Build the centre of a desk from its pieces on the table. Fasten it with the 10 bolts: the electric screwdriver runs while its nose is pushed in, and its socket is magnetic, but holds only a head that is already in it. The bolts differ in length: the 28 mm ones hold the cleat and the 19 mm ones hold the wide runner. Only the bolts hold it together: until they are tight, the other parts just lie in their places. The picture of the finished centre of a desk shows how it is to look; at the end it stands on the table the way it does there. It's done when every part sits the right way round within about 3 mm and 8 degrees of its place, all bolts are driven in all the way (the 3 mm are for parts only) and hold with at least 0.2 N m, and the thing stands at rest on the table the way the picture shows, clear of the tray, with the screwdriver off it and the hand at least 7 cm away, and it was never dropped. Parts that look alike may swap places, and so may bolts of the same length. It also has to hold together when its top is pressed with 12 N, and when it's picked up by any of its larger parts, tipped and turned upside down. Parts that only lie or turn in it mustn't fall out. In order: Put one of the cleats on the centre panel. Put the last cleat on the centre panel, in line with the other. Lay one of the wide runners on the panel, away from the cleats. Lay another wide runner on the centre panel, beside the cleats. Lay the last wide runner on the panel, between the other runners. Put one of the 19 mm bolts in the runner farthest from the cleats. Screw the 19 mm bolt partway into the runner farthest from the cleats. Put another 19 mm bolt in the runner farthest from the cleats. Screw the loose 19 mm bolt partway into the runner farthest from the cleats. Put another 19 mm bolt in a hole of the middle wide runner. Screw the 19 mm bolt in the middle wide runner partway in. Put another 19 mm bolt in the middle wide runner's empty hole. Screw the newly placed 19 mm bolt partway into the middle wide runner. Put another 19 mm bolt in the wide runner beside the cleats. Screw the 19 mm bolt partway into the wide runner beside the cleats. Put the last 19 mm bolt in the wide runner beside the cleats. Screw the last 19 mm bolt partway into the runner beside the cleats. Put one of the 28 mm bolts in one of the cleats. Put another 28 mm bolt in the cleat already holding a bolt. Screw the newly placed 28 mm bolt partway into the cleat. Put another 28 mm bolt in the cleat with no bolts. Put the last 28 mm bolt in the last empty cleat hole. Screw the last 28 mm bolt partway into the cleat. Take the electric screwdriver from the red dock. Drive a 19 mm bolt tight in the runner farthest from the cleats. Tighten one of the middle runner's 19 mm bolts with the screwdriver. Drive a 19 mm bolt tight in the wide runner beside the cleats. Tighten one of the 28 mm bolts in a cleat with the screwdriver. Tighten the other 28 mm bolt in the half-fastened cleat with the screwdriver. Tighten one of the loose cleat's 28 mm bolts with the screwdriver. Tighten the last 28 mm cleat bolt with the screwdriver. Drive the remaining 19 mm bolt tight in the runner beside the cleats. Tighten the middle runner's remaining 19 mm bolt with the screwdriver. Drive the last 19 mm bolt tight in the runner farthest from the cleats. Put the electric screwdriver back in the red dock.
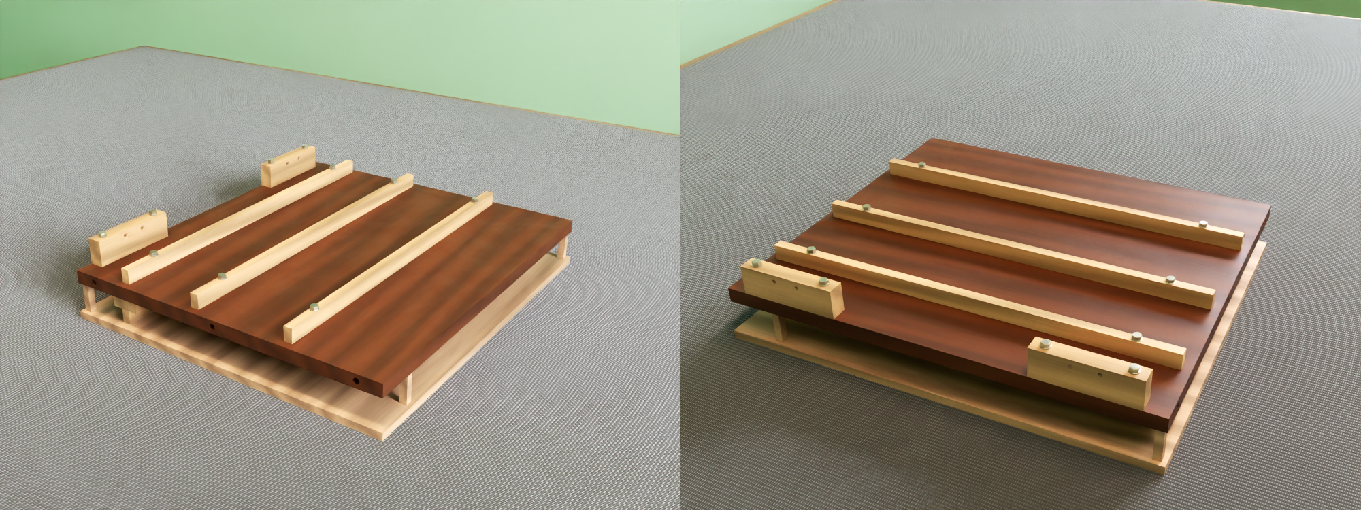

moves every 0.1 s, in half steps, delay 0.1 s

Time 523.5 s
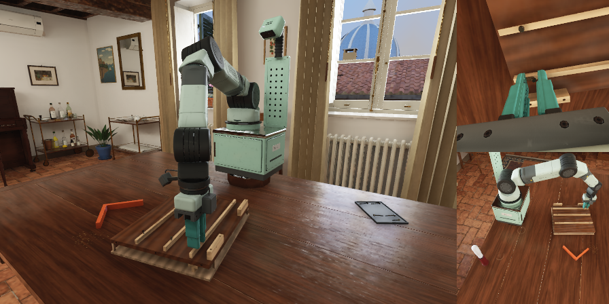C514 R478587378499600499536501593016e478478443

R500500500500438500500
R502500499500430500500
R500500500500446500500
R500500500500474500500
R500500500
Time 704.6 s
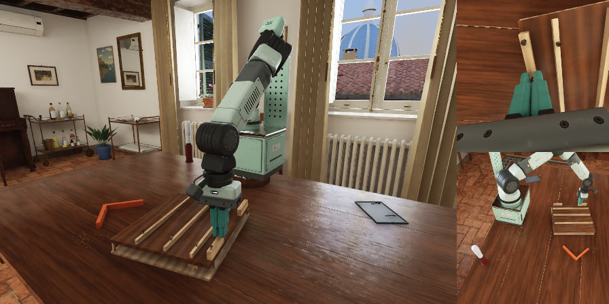C514 R491584384501600500407501536006e526475438

hold
hold
R500500500498490501500
R500498500500452500500
R500498500500414500500
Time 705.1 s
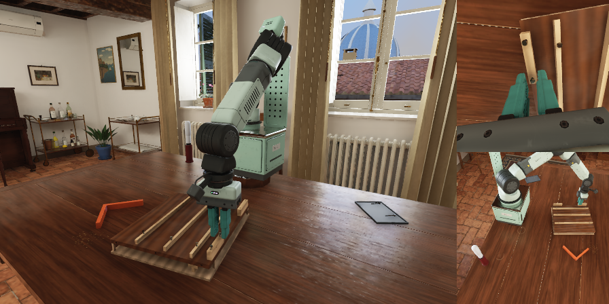C514 R491585384501600499404501528017e526475438

R500498500500396500500
R500498500500394500500
R500500500500396500500
R501500497500396500500
R502500499500396500500
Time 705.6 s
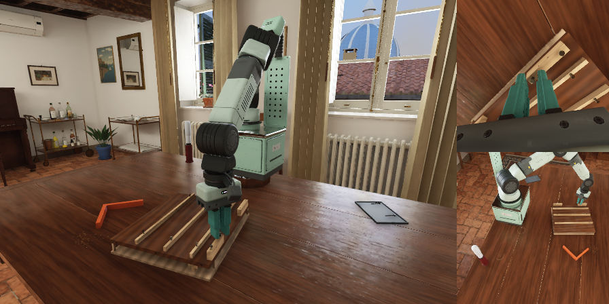C514 R491584384501600500422501437017e518471438

R500500500500392500500
R500500500500392500500
R499500498500394500500
R500500500500396500500
R500500500500396500500
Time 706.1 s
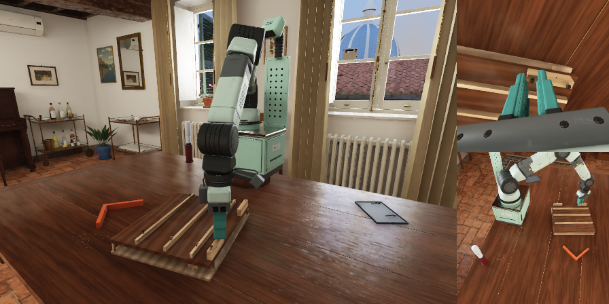C514 R491585384500600500512500401017e509469439

R500500500502396499500
R500500500502396499500
R500500500499396498500
R500498500499396498500
R500498500500394500500
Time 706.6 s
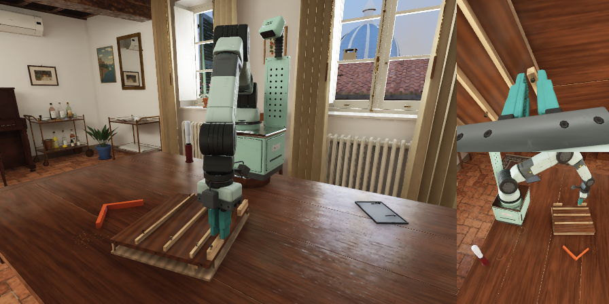C514 R491584384500600500589500455017e500468441

R500500500500394500500
R500502500500396500500
R500500500500394500500
R501500502500394500500
R500502500500396500500
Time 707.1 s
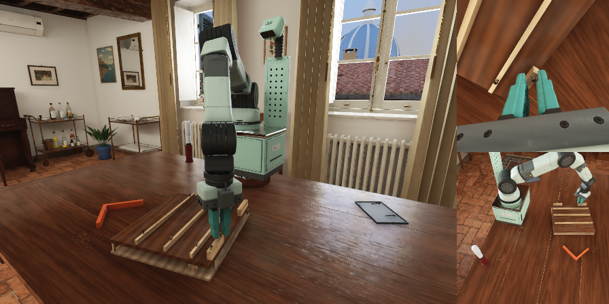C514 R491584384499600500586501551017e490469442

R500502500500394500500
R500500500500394500500
R500498500500394500500
R502500499500394500500
R500500500500394500500
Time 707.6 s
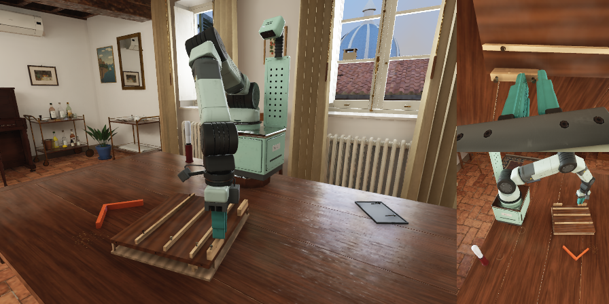C514 R491584384499600500503500600017e481472444

R500500500499406498500
R501500502499442498500
R500500500
R500498500500498500500
R500500500
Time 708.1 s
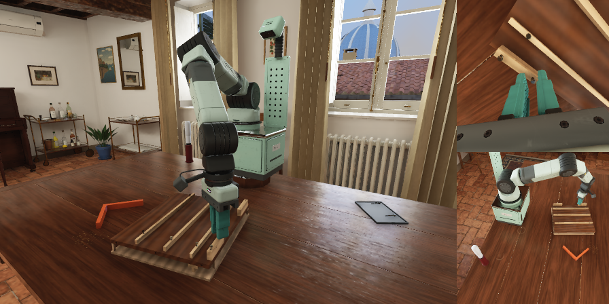C514 R491584384500600499451501587017e475474446

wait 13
R500500500500500500483
hold
hold
hold
hold
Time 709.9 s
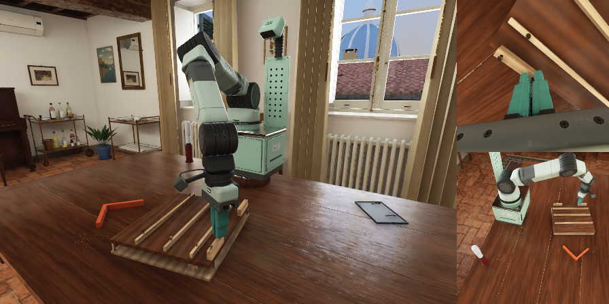C514 R491584384500600499451501587006e475474446

hold
R500502500
hold
R500504500
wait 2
R500502500
R500502500500520500500
R500504500500558500500
R500504500500584500500
R500502500500590500500
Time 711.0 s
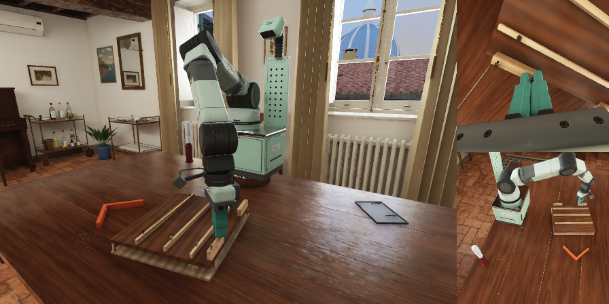C514 R491584384500600500477501597006e477473445

R500502500501592502500
R500502500501592502500
R500504500500592500500
R500504500500592500500
R500502500501594502500
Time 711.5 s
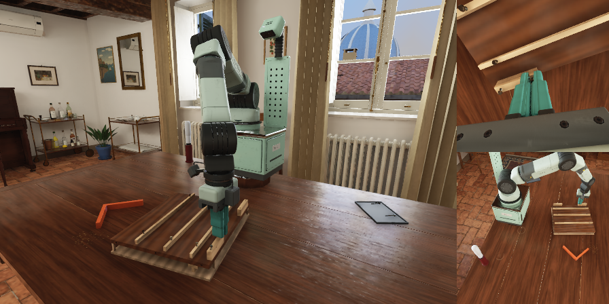C514 R491584384500600500559500581006e485470444

R500502500500592500500
R500502500500590500500
R500502500500592500500
R500504500500592500500
R500502500500592500500
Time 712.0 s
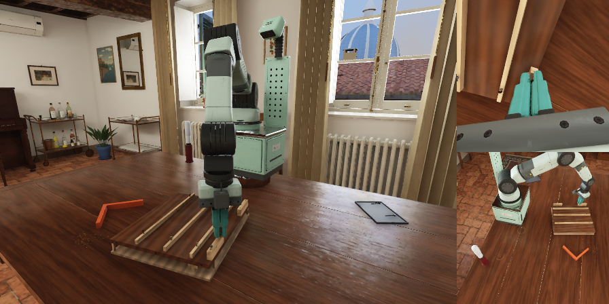C514 R491584384500600500600500507006e493468442

R500502500501592502500
R500502500501592502500
R500502500500590500500
R500502500500592500500
R500502500500590500500
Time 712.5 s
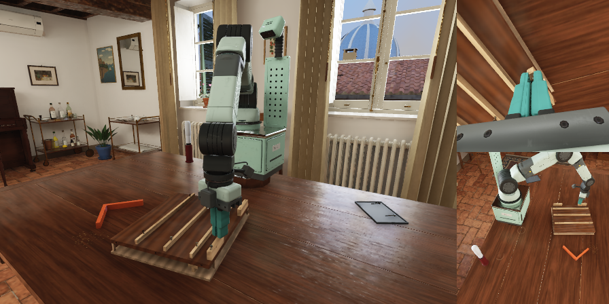C514 R491584384500600501570500428006e502468440

R500502500500592500500
R500502500500590500500
R500502500500590500500
R500504500500592500500
R500504500500594500500
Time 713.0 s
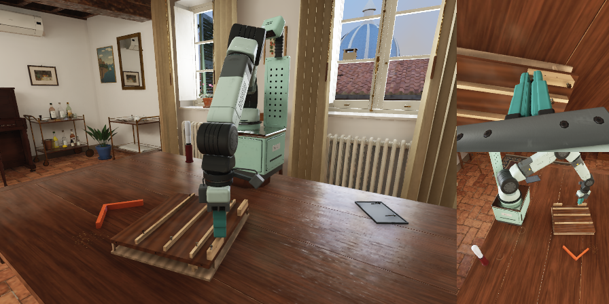C514 R491584384501600500491500400006e510469439

R500502500500594500500
R500502500500592500500
R500502500500592500500
R500504500500592500500
R500504500500590500500
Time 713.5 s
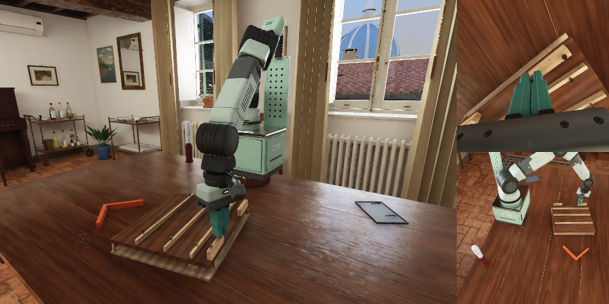C514 R491584384501600500423501437006e518471438

R500502500500590500500
R500502500500592500500
R500502500501594502500
R500502500501580502500
R500502500498540501500
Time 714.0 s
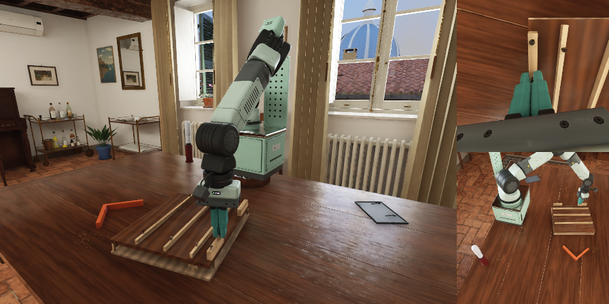C514 R491584384501600500403501525006e525475438

R500502500498512501500
hold
hold
hold
R500502500500498500515
R500502500500498500511
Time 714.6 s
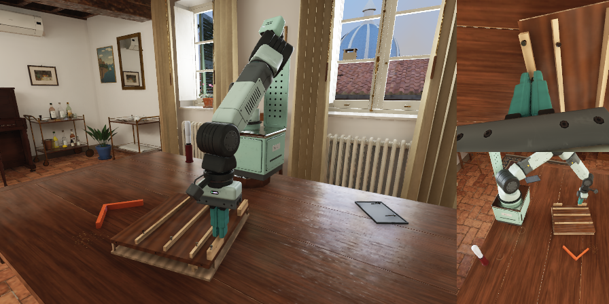C514 R491584384500600499407500536006e527476438

hold
hold
hold
hold
hold
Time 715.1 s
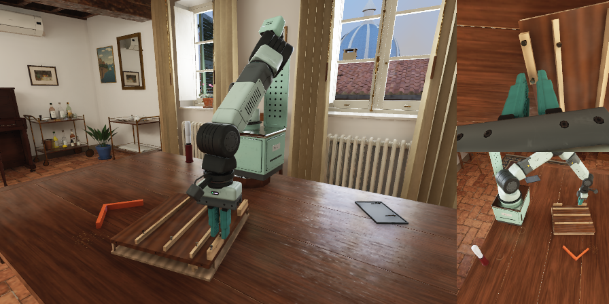C514 R491585384500600499406500535017e527476438

hold
hold
hold
hold
hold
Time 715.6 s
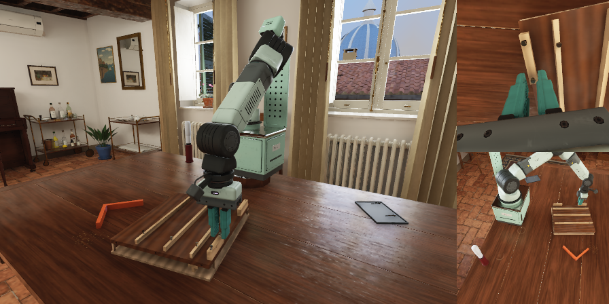C514 R491585384500600499406500535017e527476438

hold
hold
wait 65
R500498500500498500500
R500496500500494500500
R500490500500486500500
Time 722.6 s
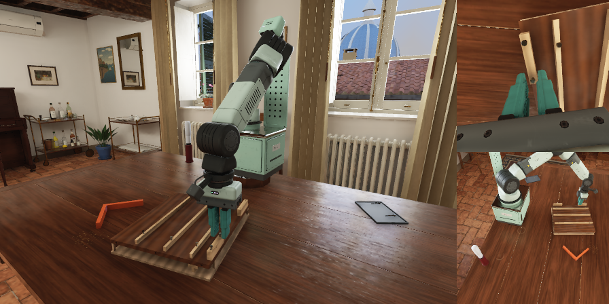C514 R491584384500600499406500534017e527476438

R500480500500478500500
R509472501499470498500
R525466503499466498500
R547466506500466496500
R567470509500470494500
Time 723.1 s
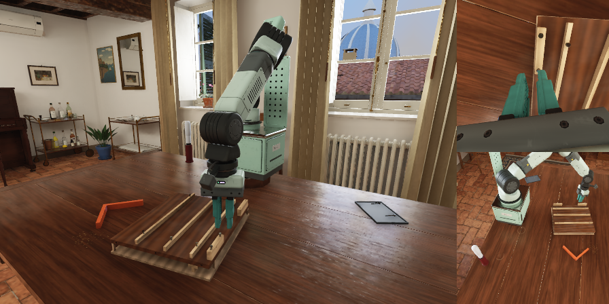C514 R495578385501600499400501509017e526470440

R586476512499470492496
R597482514499468492500
R603486517499468492500
R604488520497468493500
R600492522497468493500
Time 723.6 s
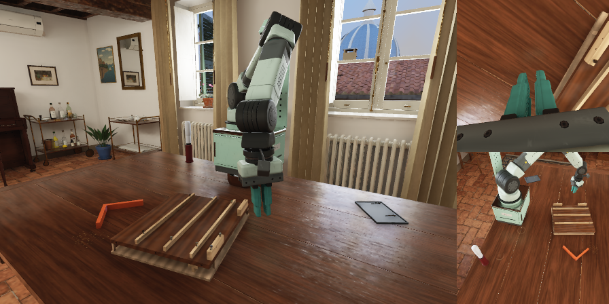C514 R520572388509600499402508480013e534461446

R598494523496468491500
R601494524496468491500
R600498526495468491500
R601500530495468491500
R598502531495468491500e532492522
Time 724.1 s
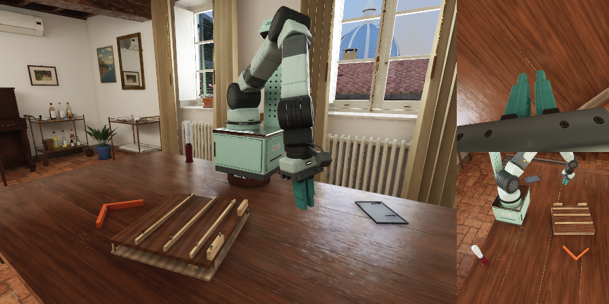C514 R547571394517599498414514451013e542456452

R598504533495468491500
R599506535493470492500
R598508538493470492500
R593510537493470492500
R592514540493470492500
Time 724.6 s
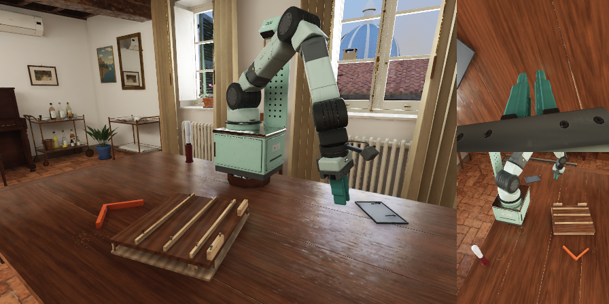C514 R574573403524597498433515427013e550455457

R593516542493470492500
R594520545490468491500
R590522545490470491500
R591524549491470493500
R591524549491470493500
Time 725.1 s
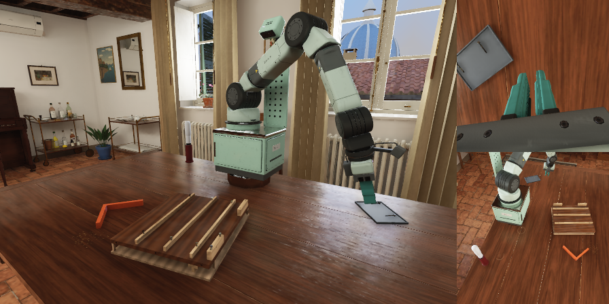C514 R599578415532595499458513410013e557457459

R588524550488470492500
R584526552488472492500
R580530553488474492500
R574536549491474493500
R562538539492480495500
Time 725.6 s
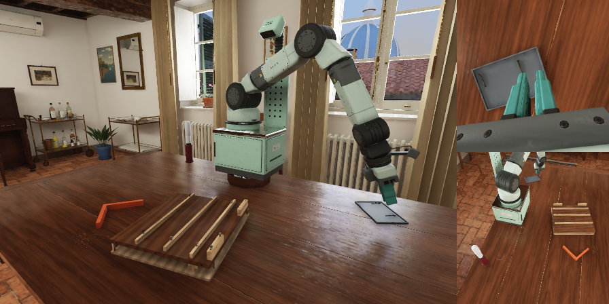C514 R623586428538592498484504401013e565464461

R549542528494486496500
R532538516497492497500
R515532507
R507522502499498498500
R502514499
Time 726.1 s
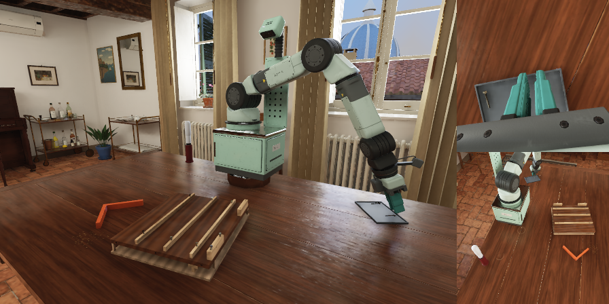C514 R633595434541591499494501400013e571473460

hold
hold
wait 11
R500502500
R500504500
hold
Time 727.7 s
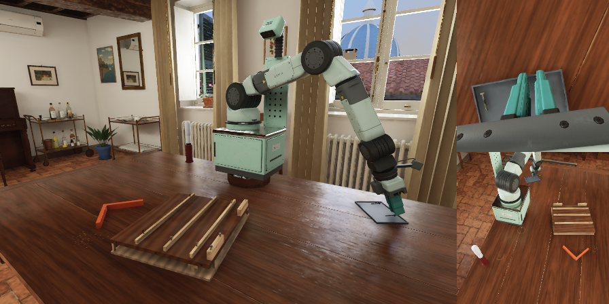C514 R633597433541591499495501400013e570475459

R499504498
hold
R500504500
R502504499
R500504500
